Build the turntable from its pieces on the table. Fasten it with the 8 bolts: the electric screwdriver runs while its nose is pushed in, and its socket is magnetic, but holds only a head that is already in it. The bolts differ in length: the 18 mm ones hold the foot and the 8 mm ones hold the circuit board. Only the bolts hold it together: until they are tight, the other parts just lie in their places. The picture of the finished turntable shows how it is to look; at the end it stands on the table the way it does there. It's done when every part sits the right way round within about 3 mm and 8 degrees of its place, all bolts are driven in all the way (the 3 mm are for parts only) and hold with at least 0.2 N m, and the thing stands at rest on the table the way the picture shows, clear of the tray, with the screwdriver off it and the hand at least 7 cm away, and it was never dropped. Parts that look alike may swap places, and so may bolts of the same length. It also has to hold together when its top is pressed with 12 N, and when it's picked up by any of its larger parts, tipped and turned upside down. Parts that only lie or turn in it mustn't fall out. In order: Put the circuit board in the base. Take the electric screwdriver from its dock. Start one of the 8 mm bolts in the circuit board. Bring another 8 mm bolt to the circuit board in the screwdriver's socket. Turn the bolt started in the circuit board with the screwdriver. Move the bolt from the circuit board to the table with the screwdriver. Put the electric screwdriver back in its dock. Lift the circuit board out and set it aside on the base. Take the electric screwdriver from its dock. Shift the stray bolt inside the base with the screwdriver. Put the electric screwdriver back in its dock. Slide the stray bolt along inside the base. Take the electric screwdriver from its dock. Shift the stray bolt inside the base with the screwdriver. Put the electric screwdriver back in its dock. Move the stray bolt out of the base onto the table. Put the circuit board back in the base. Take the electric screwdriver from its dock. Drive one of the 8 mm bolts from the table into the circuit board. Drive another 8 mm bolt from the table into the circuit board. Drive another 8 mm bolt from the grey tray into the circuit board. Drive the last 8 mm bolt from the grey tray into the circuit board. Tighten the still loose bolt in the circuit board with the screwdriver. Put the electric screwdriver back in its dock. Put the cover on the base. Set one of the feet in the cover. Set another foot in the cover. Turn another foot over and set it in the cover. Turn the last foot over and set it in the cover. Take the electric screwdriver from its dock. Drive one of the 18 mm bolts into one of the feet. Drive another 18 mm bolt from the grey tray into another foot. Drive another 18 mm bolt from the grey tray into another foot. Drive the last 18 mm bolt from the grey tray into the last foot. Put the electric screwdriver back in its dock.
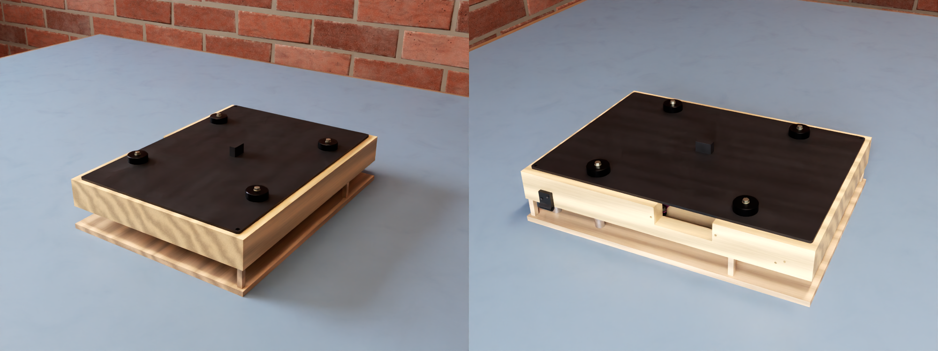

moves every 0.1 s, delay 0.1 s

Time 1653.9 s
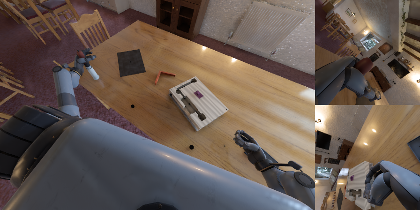C562 R594631280426499567554557562000t518539607i524550609m506543572r487541564e585578158 L390616405576498564564501424085t522503625i528401626m506401625r483407624e412606279 E521562

Lr499491498
hold
L498500498i500499500
L493500495
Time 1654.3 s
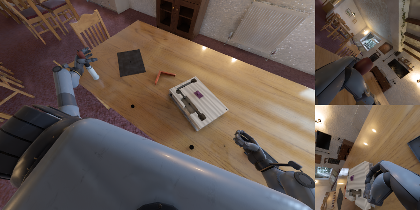C562 R594631280426499567554557562000t518539607i524550609m506543572r487541564e585578158 L390616405577498564564501423096t517513622i529394623m506393625r482394621e412606278 E521562

L486500489r500499500
L479500483
L474500478
L471501474
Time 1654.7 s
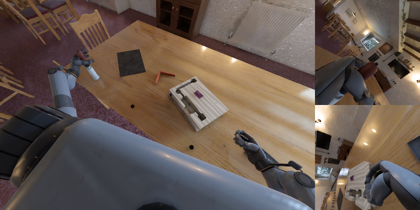C562 R594631280426499567554557562000t518539607i524550609m506543572r487541564e585578158 L383616399576498564564501424096t517513622i529394623m506393625r482393621e409606275 E521562

L471502476
L473501480
L479501485
L485501489e492494498
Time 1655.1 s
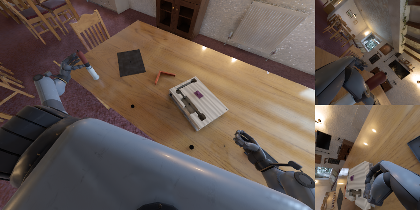C562 R594631280426499567554557562000t518539607i524550609m506543572r487541564e585578158 L372617390576498564564501424096t517513622i529394624m506393625r482393621e406604273 E521562

L492500494
hold
hold
hold
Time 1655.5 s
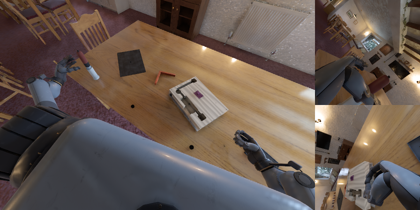C562 R594631280426499567554557562000t518539607i524550609m506543572r487541564e585578158 L367617387576498564564501424096t517513622i529394624m506393625r482393621e404603272 E521562

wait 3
R500498500
R500495501499499500500
R498492504497497497500r500500501
R494490509494493493500t499498500i500503500m500500501e532473508
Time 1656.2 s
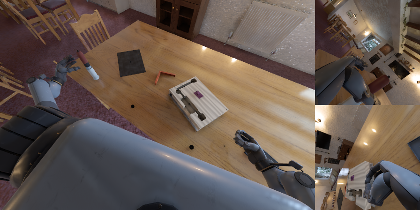C562 R594630281425500566554557562000t518539607i524550609m506543572r487541564e588575159 L367617387576498564564501424096t517513622i529394624m506393625r482393621e404603272 E521562

R489490516491488489500t500496500i501507500m500500502r500500502
R486494523489483485500t500495500i501508500m500500502
R483498528488480482500e560450554
R482500529488479480500e549453562
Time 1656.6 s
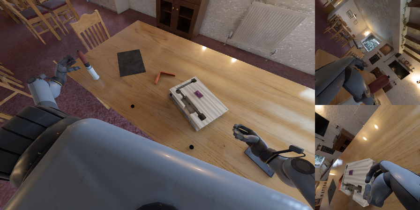C562 R588627288415524547551556565000t517535607i525557609m506543574r487541566e612556174 L367617387576498564564501424096t517513622i529394624m506393625r482393621e404603272 E521562

R481499527490479479500e532474552 Le500498501
R482497526492479477500e517504537
R483497526494480476500 Le501495503
R482498527496480476500
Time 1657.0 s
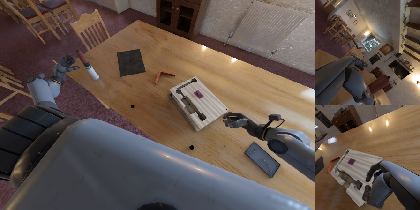C562 R580627298419557513546550573000t517534607i525558609m506543574r487541566e622553193 L368616387576498564564501424096t517513622i529394624m506393625r482393621e404602271 E521562

R480498528498479475500
R479499527499480476500
R477496527501479476500
R477498525504479476500
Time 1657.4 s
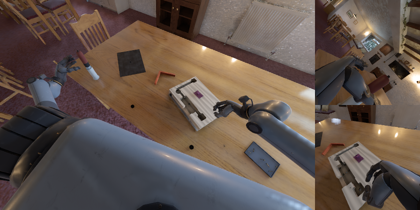C562 R572629309445583489537536586000t518534607i525558609m506543574r487541566e623571212 L367617387576498565565501424096t517513622i529394624m506393625r482393621e404603272 E521562

R479500524506479477500
R478499524507479478500
R478499525509480478500
R477501525511479478500
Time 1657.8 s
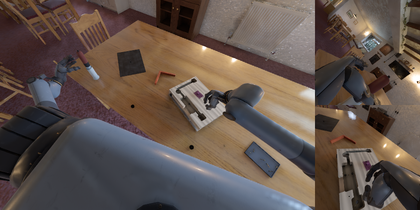C562 R563629320482597485517518597000t517534607i525558609m506543574r487541566e619579230 L367617387576498565565501424096t517513622i529394624m506393625r482393621e404603272 E521562

R478502522512479480500
R481504518513481483500
R485508514511485487500
R489514510508489491500
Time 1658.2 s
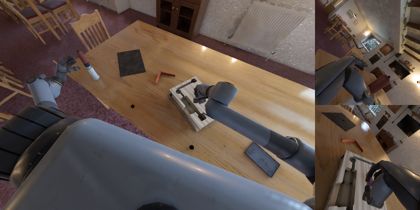C562 R556631330513599502489499599000t517534607i525558609m506543574r487541566e615583240 L368617387576498564565501424096t517513622i529394624m506393625r482393621e404603272 E521562

R494519506505494495500
R498522502
R501520499
R500514498e499502498
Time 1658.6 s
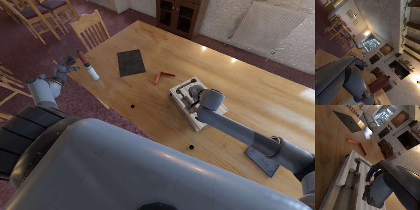C562 R554639333519598509481495598000t517534607i525558609m506543574r487541566e612587239 L367617387576498564564501424096t517513622i529394624m506393625r482393621e404603272 E521562

R500507499
hold
R500501500
hold
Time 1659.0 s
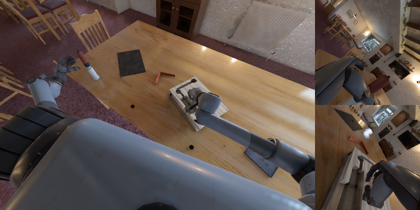C562 R554642332519598509482494598000t517534607i525558609m506543574r487541566e612587239 L367617387576498564564501424096t517513622i529394624m506393625r482393621e404603272 E521562

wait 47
R499501499
R496501497
R493502495
R490503494
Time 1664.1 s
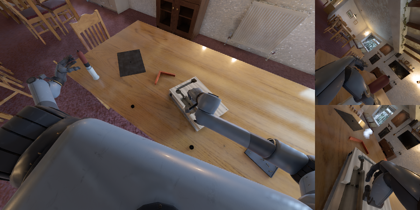C562 R552643332519598509482494598000t517534607i525558609m506543574r487541566e611588239 L367617387576498564564501424096t517513622i529394624m506393625r482393621e404603272 E521562

R489506494
R491509495
R496509497
R499506499
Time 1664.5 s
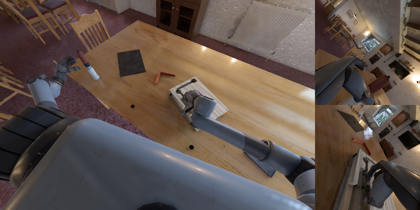C562 R549646329519598509482494598000t517534607i525558609m506543574r487541566e610591239 L367617387576498564564501424096t517513622i529394624m506393625r482393621e404603272 E521562

R500503500
R500502500
hold
hold
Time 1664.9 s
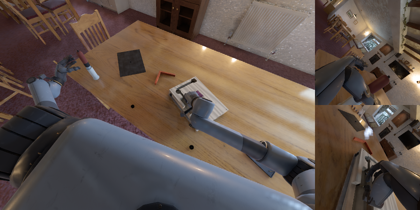C562 R548647329519598509482494598000t517534607i525558609m506543574r487541566e609591239 L367617387576498564564501424096t517513622i529394624m506393625r482393621e404603272 E521562

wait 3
R500501499
R500502499
R500504500
R500506500
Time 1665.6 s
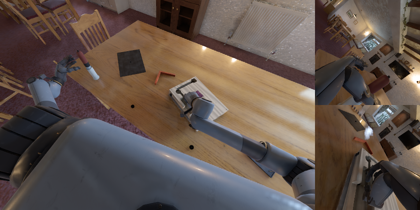C562 R548648329519598509482494598000t517534607i525558609m506543574r487541566e609592239 L367617387576498564564501424096t517513622i529394624m506393625r482393621e404603272 E521562

R500506500
R500505500
R500505499
R500505499
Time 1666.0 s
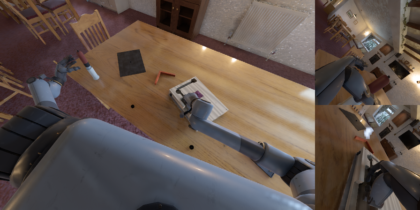C562 R548651329519598509482494598000t517534607i525558609m506543574r487541566e608593238 L367617387576498564564501424096t517513622i529394624m506393625r482393621e404603272 E521562

R500503500
R500502501
hold
hold
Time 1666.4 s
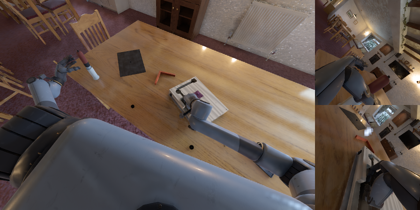C562 R548652329519598509482494598000t517534607i525558609m506543574r487541566e608593238 L367617387576498564564501424096t517513622i529394624m506393625r482393621e404603272 E521562

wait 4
R500501500
R500502500
R499503499
R499503499
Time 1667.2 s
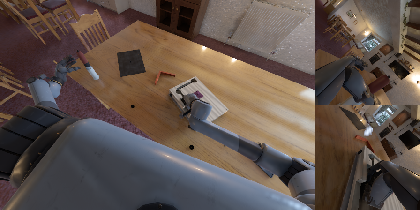C562 R548653329519598509482494598000t517534607i525558609m506543574r487541566e608593238 L367617387576498564564501424096t517513622i529394624m506393625r482393621e404603272 E521562

hold
hold
R500502500
hold
Ri500501501
Rt500500501
hold
hold
Ri500501501
Rt500499501
hold
hold
R500502500
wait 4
Ri500501501
hold
Ri500502502
hold
hold
R500502500
hold
hold
hold
Rt501499501
hold
hold
Ri500503501
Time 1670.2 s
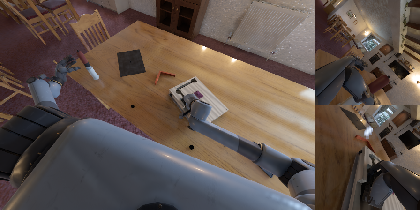C562 R548653329519598509482494598000t517534608i525558609m506543574r487541566e607594238 L367617387576498564564501424096t517513622i529394624m506393625r482393621e404603272 E521562

hold
hold
hold
hold
Ri500501501
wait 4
Rt500499500
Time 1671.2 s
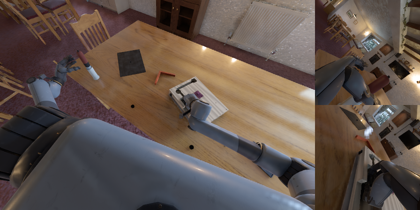C562 R548653329519598509482494598002t517533608i525559609m506543574r487541566e608594238 L367617387576498564564501424096t517513622i529394624m506393625r482393621e404603272 E521562

Ri500500501
hold
hold
hold
hold
hold
hold
hold
hold
Rt500501500
hold
hold
hold
hold
hold
Ri500501500
hold
hold
hold
Ri500500501
Rt500499500
hold
hold
Ri500500501
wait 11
R501501499
R501500499
R501500499
R502500499
R502501499
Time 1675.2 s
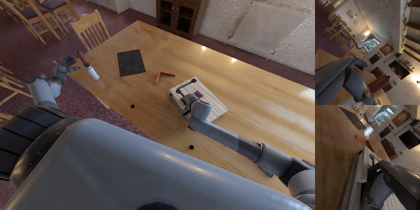C562 R548652329519598509482494598001t517534607i525559609m506543574r487541566e608593238 L367617387576498564564501424096t517513622i529394624m506393625r482393621e404603272 E521562

R501502500
R501503500
hold
hold
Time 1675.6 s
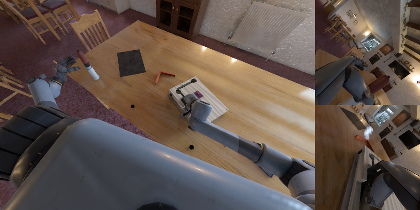C562 R548653329519598509482494598001t517534607i525558609m506543574r487541566e608593238 L368617387576498564564501424096t517513622i529394624m506393625r482393621e404603272 E521562

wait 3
Ri500501501
hold
hold
Rt500505500i500495500
hold
hold
Rt500503500i500496500
R501501499t500499500i500500501
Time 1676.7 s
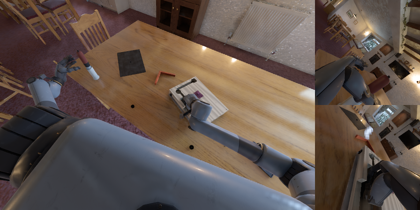C562 R548653329519598509482494598000t517538607i525554608m506543574r487541566e608593238 L367617387576498564564501424096t517513622i529394624m506393625r482393621e404603272 E521562

R501500499t501501499i500499499m500500499r500500499
R501498500t501502499i500498499m500500497r500500497
R500495500
R500495500m500500497r500500497
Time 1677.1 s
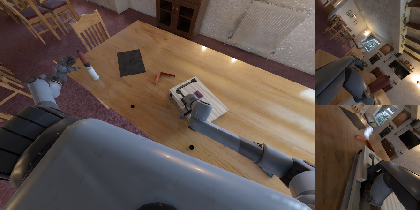C562 R548652329519598509482494598000t518539607i524552608m506544572r487541564e608593237 L367617387576498564564501424096t517513622i529394624m506393625r482393621e404603272 E521562

R500497500i500498499m500500497r500500497
Rm500500497
Rt500502499m500500497r500501498
Rr500501498
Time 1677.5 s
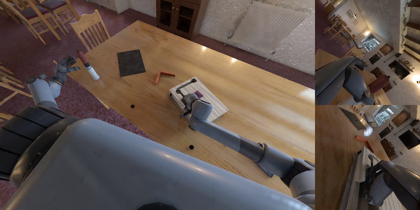C562 R549651329519598509482494598000t518539607i524552608m506544569r487541561e608593238 L367617387576498564564501424096t517513622i529394624m506393625r482393621e404603272 E521562

hold
Rm500501499
hold
hold
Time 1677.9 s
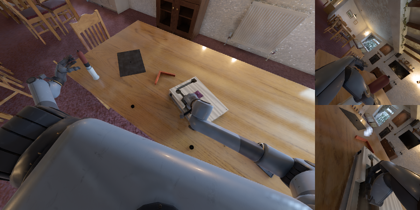C562 R549651329519598509482494598000t517539607i524552608m506544567r487542559e608593238 L367617387576498564564501424096t517513622i529394624m506393625r482393621e404603272 E521562

hold
hold
Ri500498499
hold
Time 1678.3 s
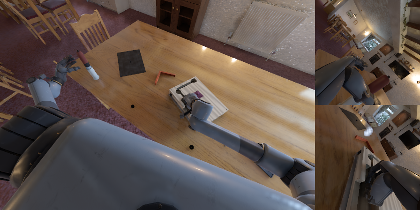C562 R549651329519598509482494598000t517540606i524552608m506544567r487542559e608593238 L367617387576498564564501424096t517513622i529394624m506393625r482393621e404603272 E521562

hold
hold
hold
hold
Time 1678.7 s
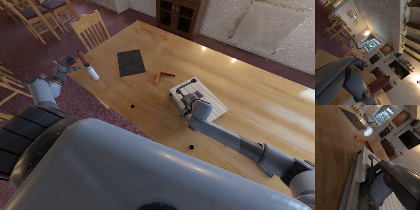C562 R549651329519598509482494598000t517540606i524551608m506544567r487542559e608593238 L367617387576498564564501424096t517513622i529394624m506393625r482393621e404603272 E521562

hold
hold
hold
hold
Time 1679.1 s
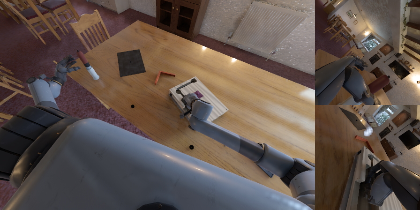C562 R548651329519598509482494598000t517540606i524551608m506544567r487542559e608593238 L367617387576498564564501424096t517513622i529394624m506393625r482393621e404603272 E521562

hold
hold
hold
hold
hold
hold
hold
hold
hold
hold
hold
hold
hold
hold
hold
hold
hold
R500499500
R500500500
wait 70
R500499500
R500496500t500499500i500501500m500499502r500499502
R500493500t500496501i501505501m500500505r500499505
R501488500t500494501i501507501m500500506r500500506
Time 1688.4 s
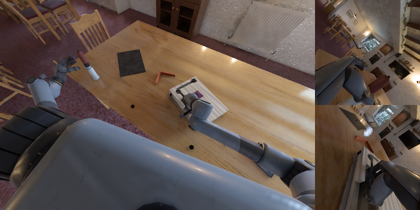C562 R548650329519598509482494598000t517540606i524552608m506544568r487541561e608593238 L367617387576498564564501424096t517513622i529394624m506393625r482393621e404603272 E521562

R501484500m500500506r500499505
R504484500
R508486501
R513488502i500501500
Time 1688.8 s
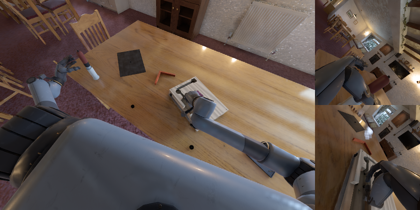C562 R549644329519598509482494598000t517534607i525558609m506544574r487540566e610591238 L367617387576498564564501424096t517513622i529394624m506393625r482393621e404603272 E521562

R515491502
R513494501
R508496501
hold
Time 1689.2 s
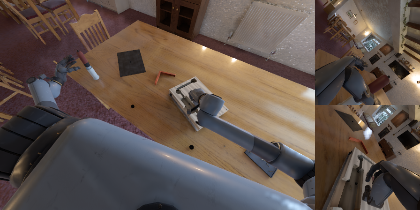C562 R555640330519598509482494598001t517534607i525559609m506544575r487540567e613586236 L367617387576498564564501424096t517513622i529394624m506393625r482393621e404603272 E521562

R501500500
hold
R500500500
hold
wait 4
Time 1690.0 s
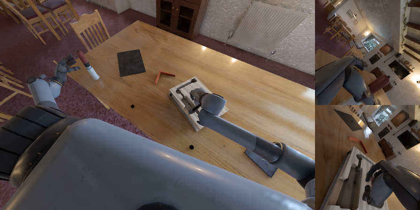C562 R556640330519598509482494598001t517534607i525559609m506544575r487540567e614586236 L367617387576498564564501424096t517513622i529394624m506393625r482393621e404603272 E521562

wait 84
Re506488507
Re511476514
Re511470517
Re510469518
